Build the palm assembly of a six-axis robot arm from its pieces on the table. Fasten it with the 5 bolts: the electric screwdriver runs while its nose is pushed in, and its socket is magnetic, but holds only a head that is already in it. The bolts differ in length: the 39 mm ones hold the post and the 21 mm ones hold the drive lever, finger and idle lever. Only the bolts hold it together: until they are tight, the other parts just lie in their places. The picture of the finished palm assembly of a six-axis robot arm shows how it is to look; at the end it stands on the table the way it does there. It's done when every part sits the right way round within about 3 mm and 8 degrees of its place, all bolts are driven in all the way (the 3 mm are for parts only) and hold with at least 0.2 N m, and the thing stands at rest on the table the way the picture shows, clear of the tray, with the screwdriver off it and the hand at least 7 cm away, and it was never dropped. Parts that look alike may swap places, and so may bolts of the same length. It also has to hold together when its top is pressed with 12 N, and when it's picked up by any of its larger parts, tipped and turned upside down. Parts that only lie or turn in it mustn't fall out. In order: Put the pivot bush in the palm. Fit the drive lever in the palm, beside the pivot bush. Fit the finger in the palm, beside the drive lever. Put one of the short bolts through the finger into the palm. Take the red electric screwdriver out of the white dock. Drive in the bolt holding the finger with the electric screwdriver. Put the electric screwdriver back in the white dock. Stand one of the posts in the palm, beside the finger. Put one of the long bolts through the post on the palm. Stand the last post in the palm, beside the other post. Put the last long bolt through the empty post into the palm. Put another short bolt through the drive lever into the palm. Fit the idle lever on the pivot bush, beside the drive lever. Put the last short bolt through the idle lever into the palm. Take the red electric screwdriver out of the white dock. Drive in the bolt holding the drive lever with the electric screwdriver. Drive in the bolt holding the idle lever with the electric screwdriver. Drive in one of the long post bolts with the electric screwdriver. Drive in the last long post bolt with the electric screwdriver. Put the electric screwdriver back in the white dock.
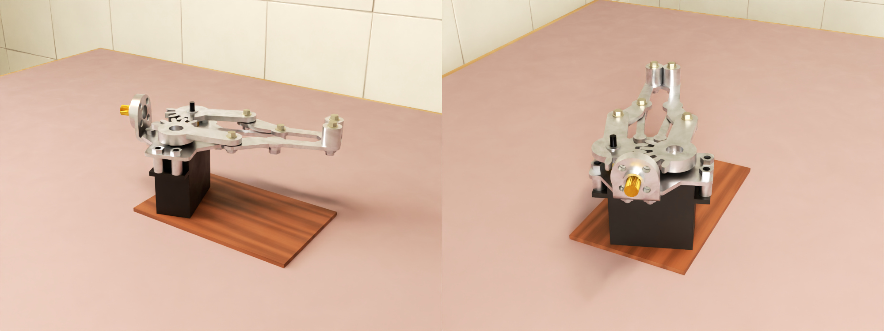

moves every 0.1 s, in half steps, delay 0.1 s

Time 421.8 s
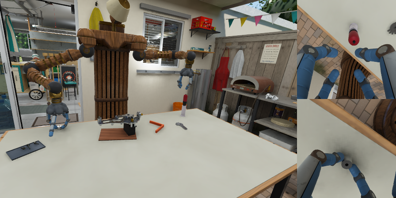C516 R351623487500600499598500522023t500479680i646500657m500521680r354500657e269535549 L590556595494599514543515411061t500540679i541500679m500460679r459500679e574483688

Rt500504497i498500502m500493496r502500502
Rt500507496i494500505m500489494r506500505
Rt500509495i493500506m500487493r507500506
Ri492500506r508500506
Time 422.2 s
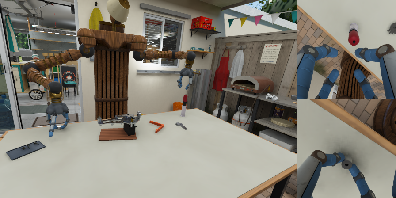C516 R351624487500600499598500522020t500480679i644500659m500520679r356500659e269535549 L590556595494599514543515411061t500540679i541500679m500460679r459500679e574483688

Ri492500506r508500506
Ri492500506r508500506
Ri492500505r508500505
Ri492500505r508500505
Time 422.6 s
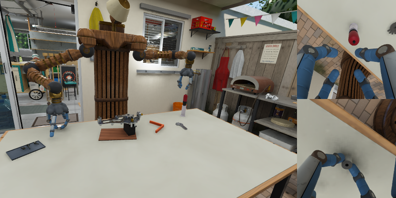C516 R351624487500600499598500522019t500481679i635500666m500520679r365500666e269535549 L590556595494599514543515411061t500540679i541500679m500460679r459500679e574483688

Ri492500505r508500505
Ri492500505r508500505
Ri492500504r508500504
Ri495500502r505500502
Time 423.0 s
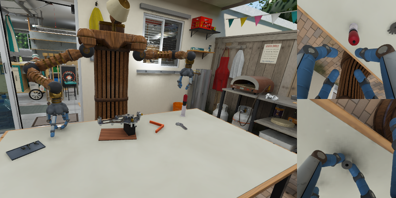C516 R351624487500600499598500522019t500481679i624500673m500520679r376500673e269535549 L590556595494599514543515411061t500540679i541500679m500460679r459500679e574483688

R499496502i497500501r503500501
R499490502i496500502r504500502
R499484502
R498480500
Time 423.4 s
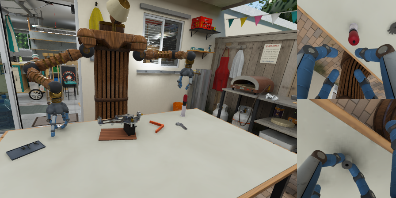C516 R351623487500600499598500522019t500481679i618500676m500520679r382500676e269534549 L590556595494599514543515411061t500540679i541500679m500460679r459500679e574483688

R498480500
R500484500
R500490500
Rt500508496
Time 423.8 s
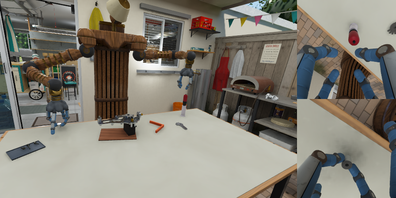C516 R351619487500600499598500522019t500481679i616500677m500520679r384500677e268533549 L590556595494599514543515411061t500540679i541500679m500460679r459500679e574483688

R499498502
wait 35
Lt500501500i501500500m500499500
Lt500509503i513500504m500491503r487500504
Lt500526505i541500506m500470506r459500506
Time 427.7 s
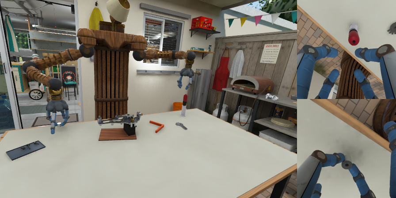C516 R351618487500600499598500522019t500481679i616500677m500520679r384500677e268532549 L590556595494599514543515411061t500540679i541500679m500460679r459500679e574483688

Lt500548504i571500497m500451504r427500497
Lt500555498i580500482m500446498r420500481
Lt500541495m500458494r445500480
Lt500521495i528500485
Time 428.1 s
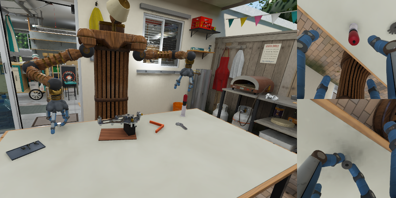C516 R351618487500600499598500522019t500481679i616500677m500520679r384500677e268532549 L590556595494599514543515411156t500589684i609500680m500413684r390500680e574483688

Li516500489m500491497r484500489
Li512500490r488500490
hold
Lr496500496
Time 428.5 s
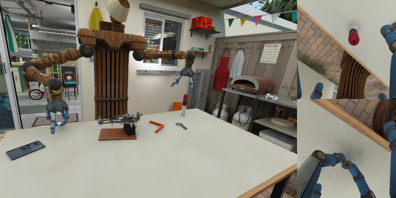C516 R351618487500600499598500522019t500481679i616500677m500520679r384500677e268532549 L590556595494599514543515411196t500610679i643500660m500391679r358500661e574483688

Rm500487493 Li503500497
Li503500497
Li503500497
Li503500497
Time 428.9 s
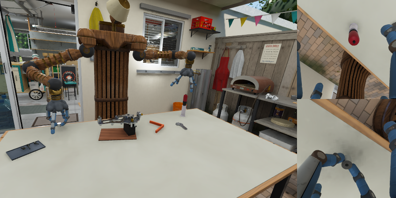C516 R351618487500600499598500522019t500481679i616500677m500520679r384500677e268532549 L590556595494599514543515411196t500610679i640500663m500391679r355500658e574483688

Li506500494
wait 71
Rm499488494
hold
hold
Rm500488494
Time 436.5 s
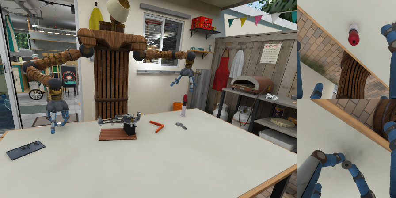C516 R351618487500600499598500522019t500481679i616500677m500520679r384500677e268532549 L590556595494599514543515411196t500610679i640500663m500391679r355500658e574483688

hold
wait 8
Rm501488494
hold
R498498500 Lt500498500m500501500
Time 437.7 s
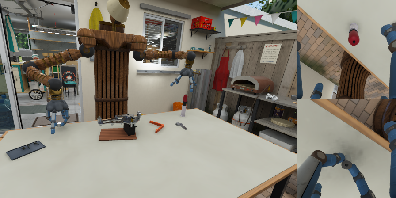C516 R351618487500600499598500522019t500481679i616500677m500520679r384500677e268532549 L590556595494599514543515411196t500610679i640500663m500391679r355500658e574483688

R500486500m500488494 L494486500t500493500m500507500
R503470503m499488494 L488474495t500488500m500511500
R517454508503504495500 L473472484499494504500t500489500m500511500
R533444510505512488500e500492492 L456476474497484511500t500492499m500510499
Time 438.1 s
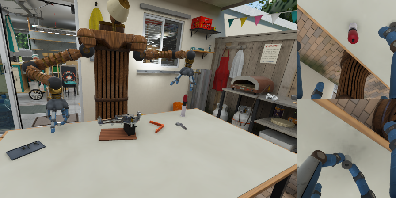C516 R351615487500600499598500522019t500481679i616500677m500520679r384500677e268531548 L589554594494599514543515411185t500602679i640500663m500398679r355500658e574482688

R556444517508516483500 L441484463495476520500t500495499m500511499
R572446523510520481500 L431490456492470527500t500495500m500511500e511522479
R579450525513522476500e518530491 L426494453494466533500t500494500m500512500
R579454527514524476500m500488494 L424492453495462538500t500492500m500513500
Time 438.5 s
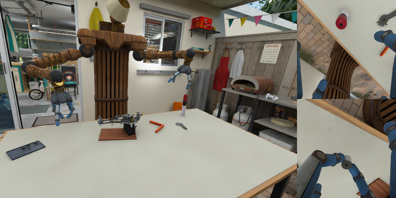C516 R363603491511599503599489510019t500481679i616500677m500520679r384500677e269533546 L576550586480598508555518419161t500593679i640500663m500412679r354500657e576484684

R579454527516526475500 L424490453498460540500t500492500m500512500
R582456529518526473500 L425494455501460543500t500492500m500512500e507548486
R581454527522526472500 L429494454503462545500t500492500m500512500
R581454527524526471500 L430494454505462544500t500492500m500512500e503552489
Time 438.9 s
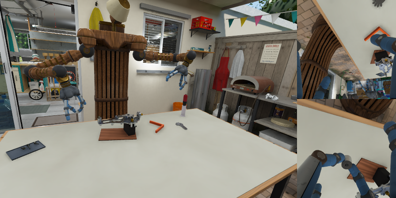C516 R382592497530595511595471489019t500481679i616500677m500520679r384500677e274540545 L559548575452588497569536437137t500583679i640500663m500427679r354500657e578492681

R581456525526528471500e530548503 L431496456505464546500t500491500m500512500e499554490
R581456527528528470500 L430496458508466548500t500491500m500512500
R582456529530526472500 L430496458510468549500t500490500m500512500e495562489
R582456529532524471500 L429496456513470550500t500488500m500512500
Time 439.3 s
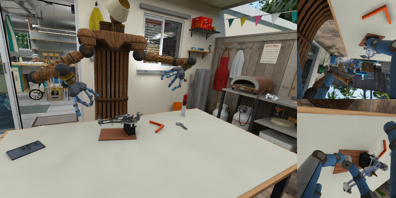C516 R401582503552583520582457462019t500481679i616500677m500520679r384500677e280550545 L543547564428567484567562459111t500572679i640500663m500441679r354500657e578504679

R581456527534524471500 L429496454515472550500t500488500m500512500e494566485
R581458527536522472500e543556508 L424496451517476551500t500488500m500512500
R581458527537520474500 L421496450517478551500t500488500m500512500
R583458524537518474500 L419496450517482549500t500488500m500512500e484578477
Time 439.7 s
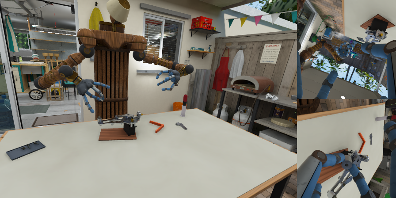C516 R420572509571565528565456437019t500481679i616500677m500520679r384500677e289562546 L526545553412539474545587481082t500557679i640500663m500456679r354500657e577517675

R583458524537518474500m501488494 L420496454516486547500t500488500m500505500e485574473
R581456527537516476500 L421494456515488544500t500488500m500506500
R581456527535512477500 L426496461513490534500t500488500
R581456527535510477500m500488494 L436498467508494525500t500499499m500504498e473576474
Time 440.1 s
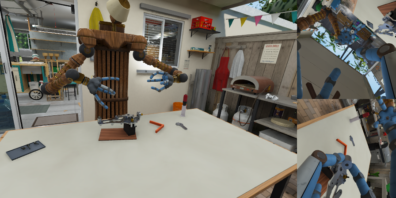C516 R439562515584542533549468419019t500481679i616500677m500520679r384500677e301573547 L509543542406510467512599496056t500541679i640500663m500466679r354500657e574533669

R583456526536510479500 L447500476504496516500t500492496i503500497m500515493r503500503
R583456526534508481500e565538502 L459500486t500485493i499500500m500525488r506500505
R584456528531506482500 L478498493500500502500t500477489i496500503m500531482r508500506
R582458529529504482500 Lt500484492i496500503m500521487r508500506
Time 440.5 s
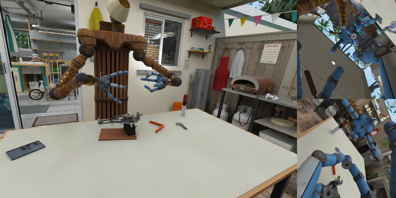C516 R458551521591520536540485409019t500481679i616500677m500520679r384500677e315582548 L498542536406500465499600501029t500529675i638500665m500481673r357500660e570544665

R575466526523504484500 Lt500510507i507500495m500478511r495500496
R568474524517504487500 Lr493500495
R555484521513502493500 L497498503r493500494
R537492517e526504489 Lt500504502r497500497
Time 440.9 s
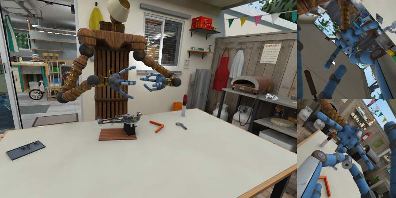C516 R475543527593504537537499407019t500481679i616500677m500520679r384500677e329589548 L497542536406499465499600501029t500527677i637500666m500479675r357500660e570545664

R519496510 Lt500503502i505500496
Rm499488494 Lt500501500i505500496
Li505500496
Lt500499499i504500496
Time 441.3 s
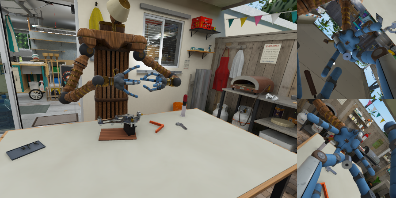C516 R481542529593502537537501407019t500481679i616500677m500520679r384500677e333589546 L497542536406499465499600501043t500532680i642500661m500470678r354500657e570545664

Rm500488494
Li503500497
Li505500496
Rm501488494
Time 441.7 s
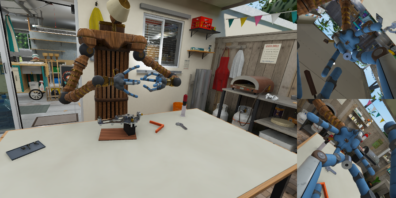C516 R481542529593502537537500407019t500481679i616500677m500520679r384500677e333589546 L497542536406499465499600501042t500531679i642500661m500470678r354500657e570544664

Li503500497
hold
L496498501
Rm500488494 L486498495500498500500
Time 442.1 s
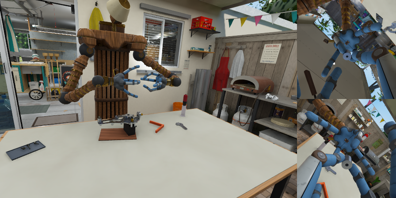C516 R481542529593502537537500407019t500481679i616500677m500520679r384500677e333589546 L497542536406499465499600501042t500531679i646500657m500470678r354500657e570544664

L472498488
L466500488499498502500
L468500489
L473498490
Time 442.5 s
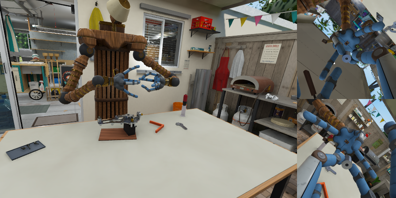C516 R481542529593502537537500407019t500481679i616500677m500520679r384500677e333589546 L493542533407498464498600500042t500531679i646500657m500470678r354500657e569547662

L476498494e504500484
L478498495
L483498496
Rm499488494 L487500497
